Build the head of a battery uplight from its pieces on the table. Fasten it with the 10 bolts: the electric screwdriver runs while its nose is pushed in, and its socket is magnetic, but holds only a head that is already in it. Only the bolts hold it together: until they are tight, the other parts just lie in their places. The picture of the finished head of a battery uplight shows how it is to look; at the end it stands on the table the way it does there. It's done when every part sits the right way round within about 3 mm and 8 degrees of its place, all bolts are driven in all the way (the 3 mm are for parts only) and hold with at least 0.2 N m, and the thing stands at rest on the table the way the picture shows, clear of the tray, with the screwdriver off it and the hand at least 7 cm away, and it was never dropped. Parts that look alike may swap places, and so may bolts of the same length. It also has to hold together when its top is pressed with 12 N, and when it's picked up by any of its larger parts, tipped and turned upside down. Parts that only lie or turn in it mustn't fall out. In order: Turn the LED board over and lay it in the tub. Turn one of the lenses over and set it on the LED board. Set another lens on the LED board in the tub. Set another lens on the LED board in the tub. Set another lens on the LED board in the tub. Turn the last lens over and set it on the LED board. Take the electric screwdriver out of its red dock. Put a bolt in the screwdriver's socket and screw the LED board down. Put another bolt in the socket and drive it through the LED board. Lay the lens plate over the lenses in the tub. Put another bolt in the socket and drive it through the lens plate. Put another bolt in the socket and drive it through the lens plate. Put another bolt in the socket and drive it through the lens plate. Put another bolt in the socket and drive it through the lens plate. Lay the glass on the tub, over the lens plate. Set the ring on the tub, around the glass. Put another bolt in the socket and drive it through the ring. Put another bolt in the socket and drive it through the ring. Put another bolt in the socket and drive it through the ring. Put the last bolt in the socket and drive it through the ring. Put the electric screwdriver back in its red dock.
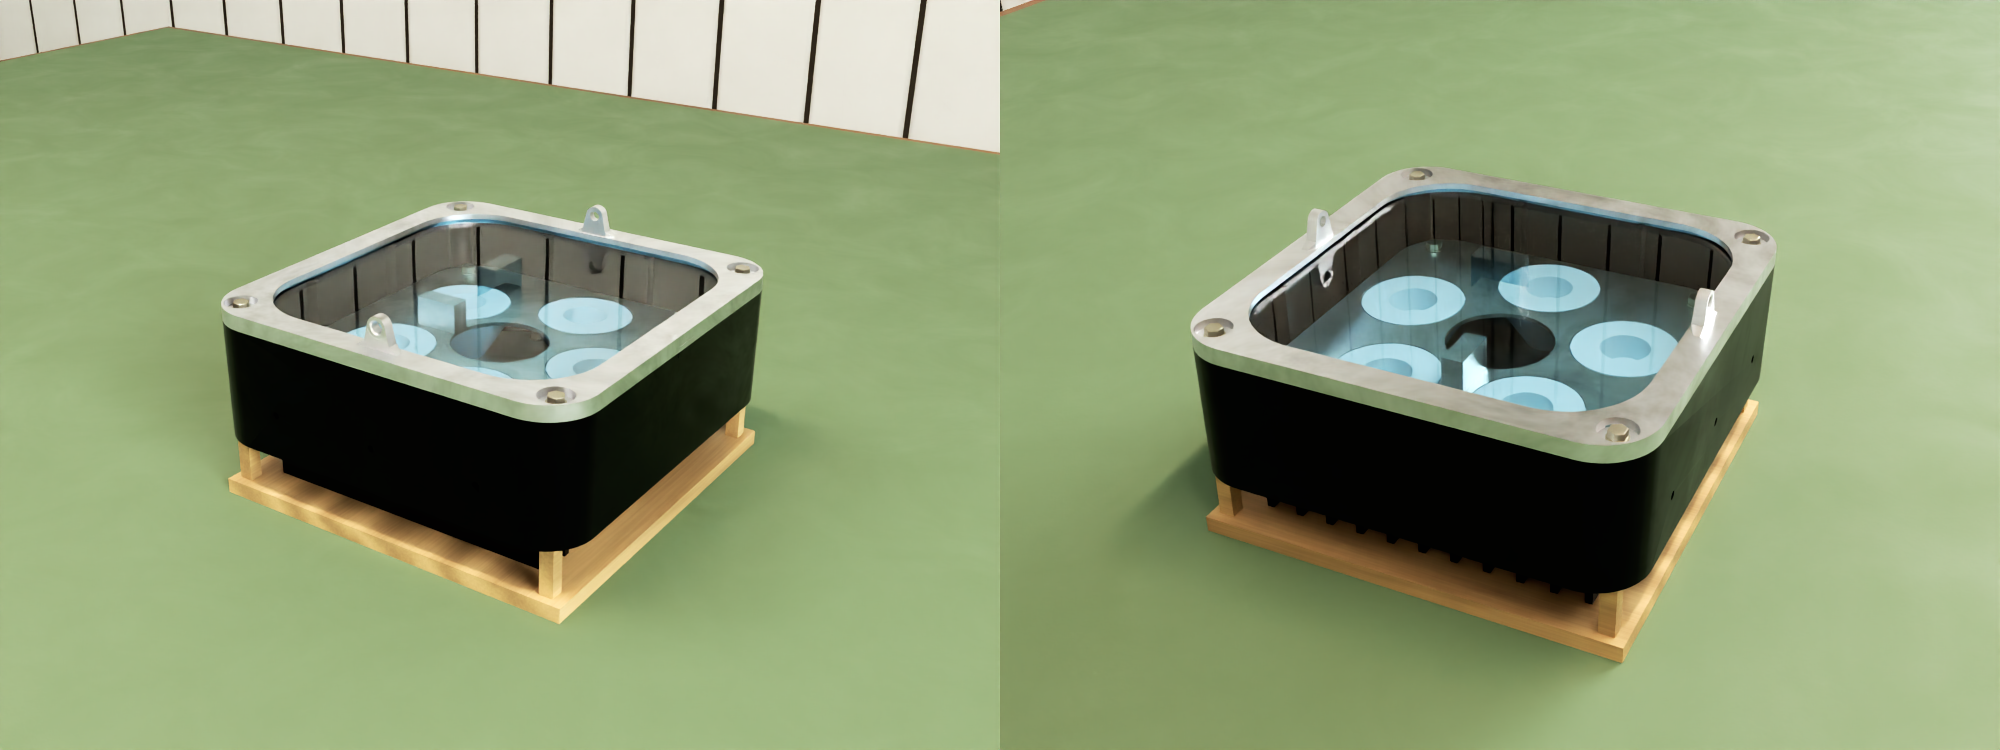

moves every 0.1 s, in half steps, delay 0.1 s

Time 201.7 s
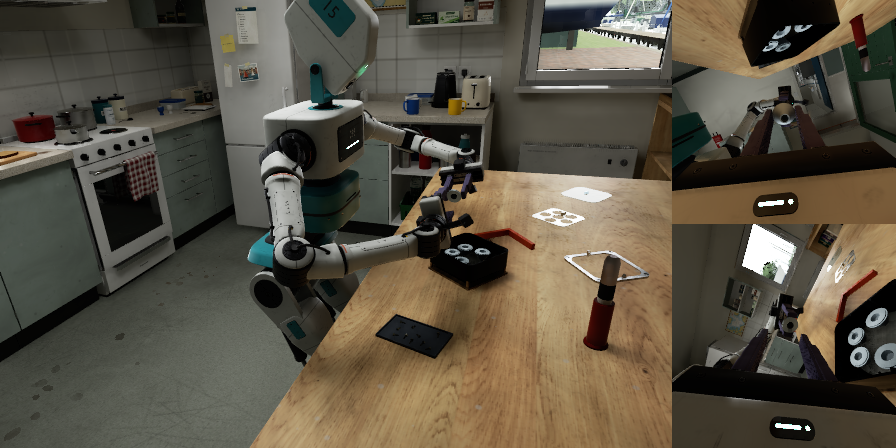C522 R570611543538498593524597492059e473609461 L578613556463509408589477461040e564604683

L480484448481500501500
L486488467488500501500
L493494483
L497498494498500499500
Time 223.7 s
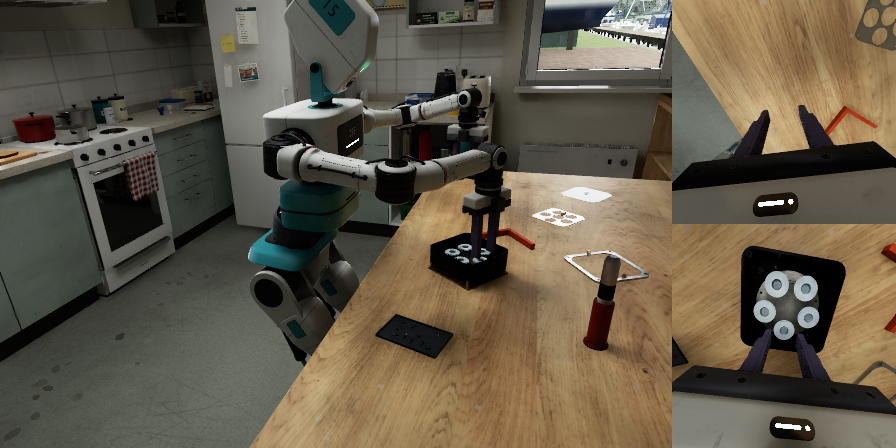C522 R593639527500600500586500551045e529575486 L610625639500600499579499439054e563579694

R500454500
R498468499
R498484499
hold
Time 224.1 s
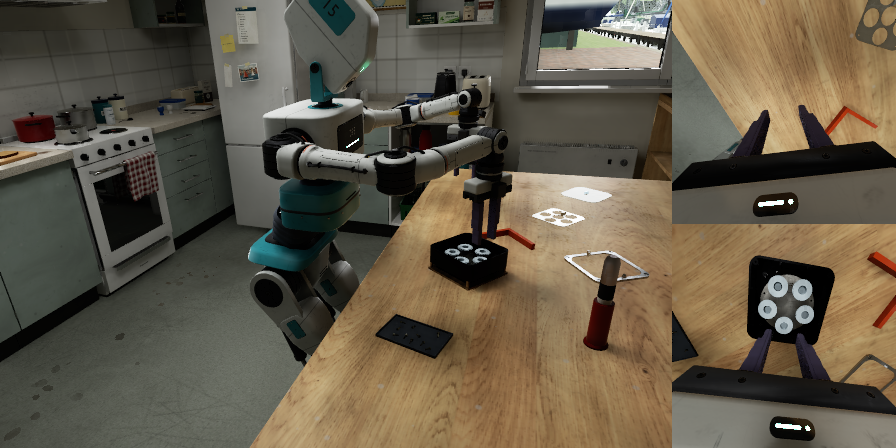C522 R593632527500600500586500551045e529571486 L610625639500600499579499439054e563579694

hold
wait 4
R501500498 L501500498 B500500497
R498500495500502500500 L503500495500502500500e504494497 B500500492
R493500487500504500500 L506500485500504500500 B500500485
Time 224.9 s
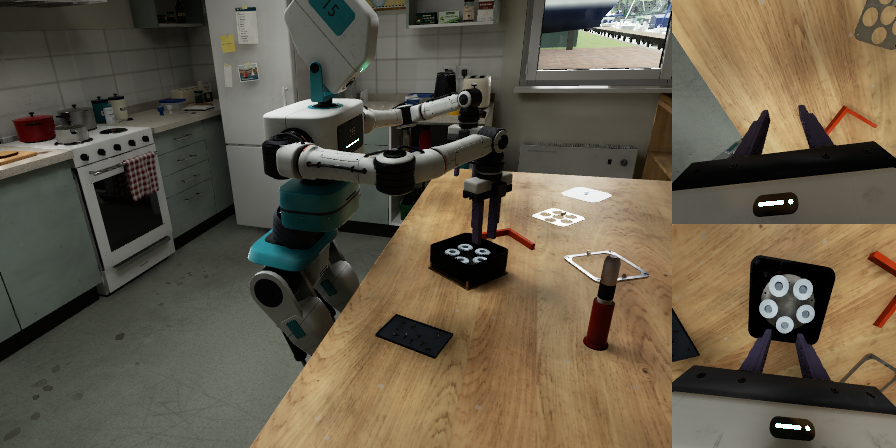C522 R592632525500600500587500550045e527571485 L610625638500600499578499438054e565579693

R488500480500504500500 L508498477500504500500 B500500478
R486500475500506500500 L508500473500504500500 B500500472
R486500476500506500500 L509500471500506500500 B500500466
R485500478500506500500 L506500472500506500500 B500500459
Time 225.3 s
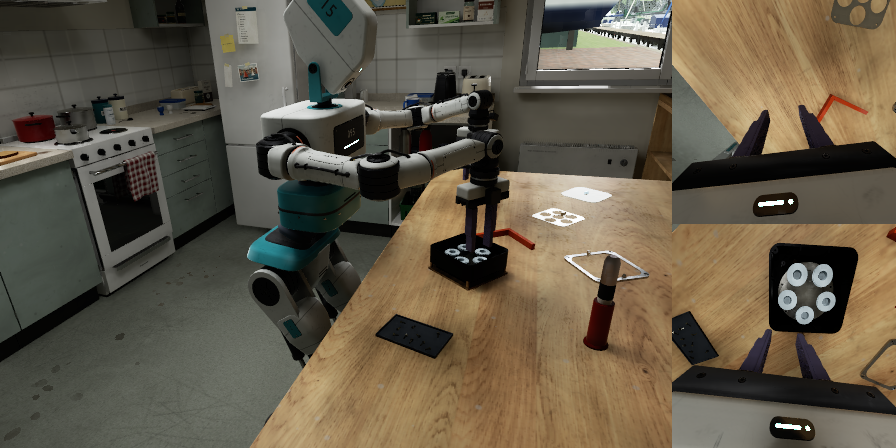C522 R584632511500600499592500539045e515572477 L615625620500600499570500429054e577579681

R484500480502506501500 L506500472501506498500 B500500453
R484500480502506501500 L504500471501506498500 B500500448
R484500483500504500500 L503500474500506500500 B500500443
R484500483500504500500 L501500478 B500500438
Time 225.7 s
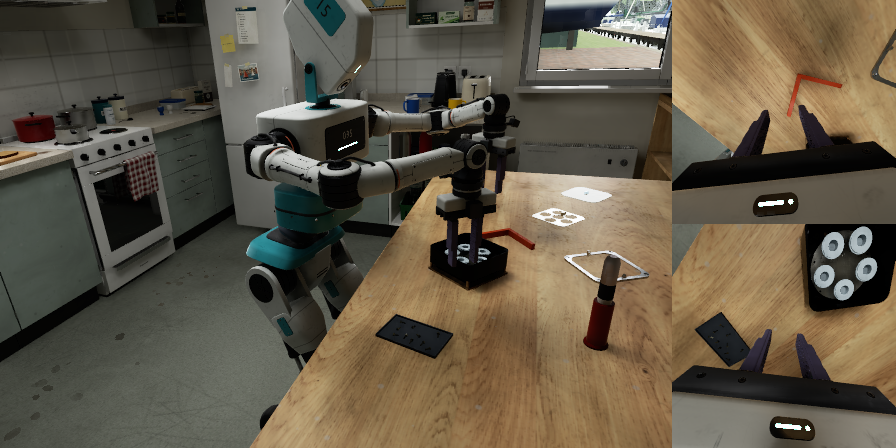C522 R566632491500600500598500520045e493572469 L619625592500600499554500416054e592580658

R483500486500504500500 L501500478498504499500 B500500433
R484500487500504500500 L498500478498504499500 B500500430
R487500491500504500500 L497500480500504500500 B500500427
R488500493500504500500 L498500483501504498500 B500500424
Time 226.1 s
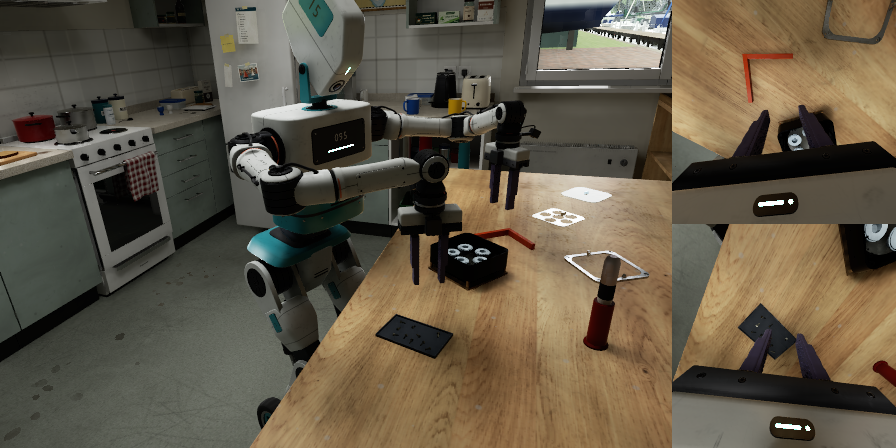C522 R539632471500600500600500495045e463572466 L615625556499600499532499405054e605581627

R488500493 L497498485 B500500421
R488500493499502502500 L495498488500502500500 B500500419
R490500497 L496500491 B500500417
R494500499500502500500 L497502494498502499500 B500500417
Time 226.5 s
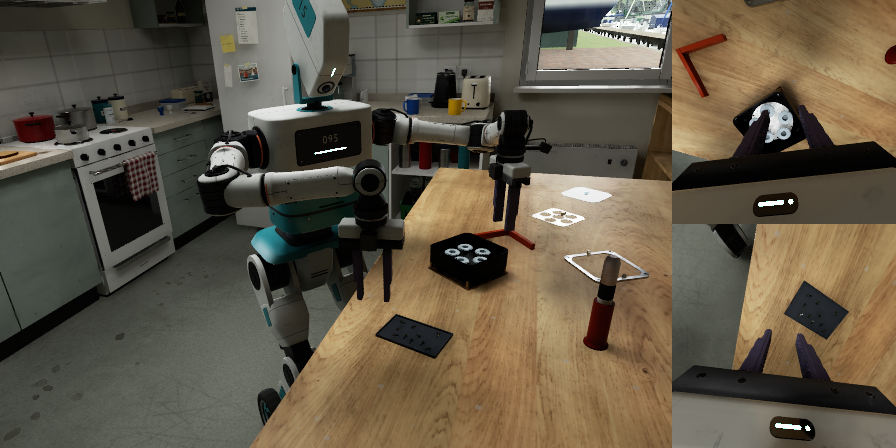C522 R506632458500600500595500469045e431572473 L601625520499600500506500400054e610581590

R496500500 L497500496498502499500 B500500417
R497500501 B500500418
B500500418
R502500501 L502500501 B500500420
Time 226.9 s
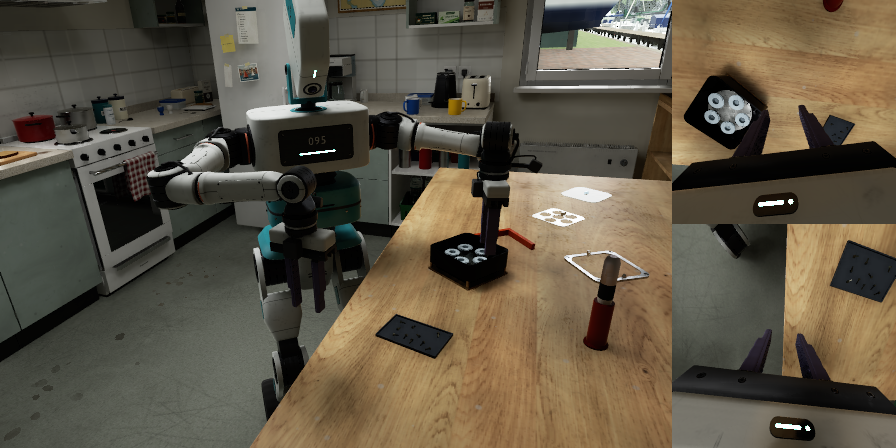C522 R471632454500600500584500445045e402572488 L580625489499600499480499402054e605581556

R504500500 L503500504 B500500422
R507500499 L506500506500498500500 B500500424
R510500499502498501500 L508500507 B500500427
R511500497 L510500507500498500500 B500500431
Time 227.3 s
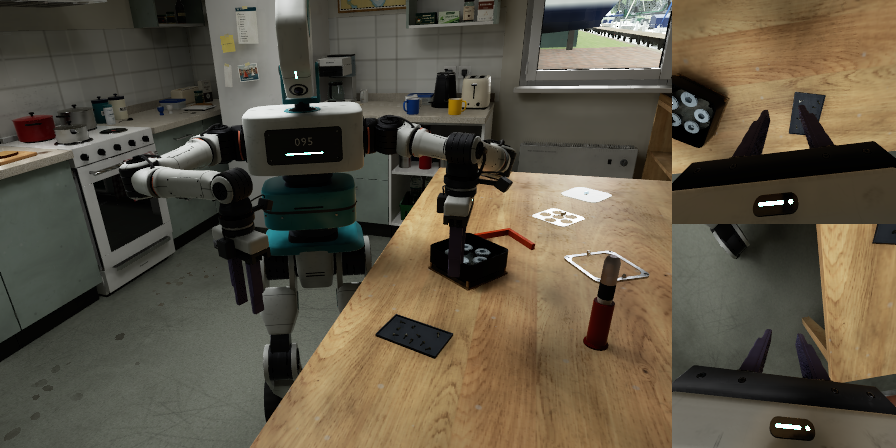C522 R441632459500600500569500428045e382572507 L555625468499600500458500409054e595581527

R514500496500496500500 L513500509500496500500 B500500435
R515500497 L516500509 B500500440
R516500495500496500500 L516500509499496502500 B500500445
R518500492500496500500 L518500509499496502500 B500500450
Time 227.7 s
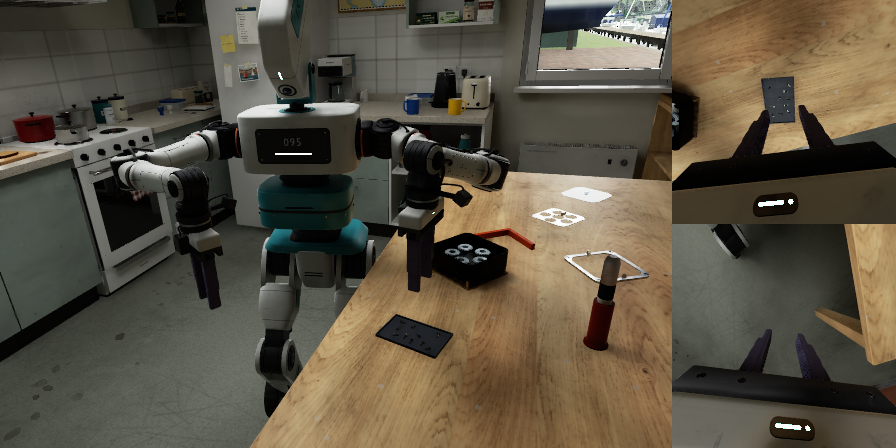C522 R421632466500600500557500418045e371572524 L534625457499600500444499417054e584581508

R520498493500496500500 L522500510500496500500 B500500455
R521498491499494502500 L522500510500496500500 B500500461
R522500489499494502500 L522500510500494500500 B500500467
R522500489500496500500 L525500509500494500500 B500500474
